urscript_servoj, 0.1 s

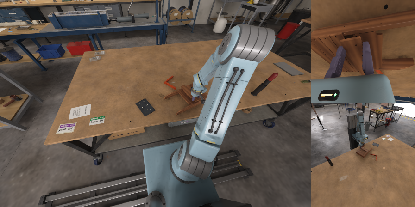R joints 34 30 9 122 -28 30 -32, 444 -207 80, 3 -9 -100, -29 95 -10, 37. Torso joints 456. Base. Camera 13 170 675, 60 -12 -79, -20 -98 0
servoj([0.5860, 0.5295, 0.1585, 2.1255, -0.4921, 0.5244, -0.5574])
rq_move(125)
set_torso([0.456])
set_base([0.000, 0.000, 0.0000])

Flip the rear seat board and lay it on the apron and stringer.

servoj([0.5879, 0.5310, 0.1587, 2.1268, -0.4923, 0.5159, -0.5576])
rq_move(159)
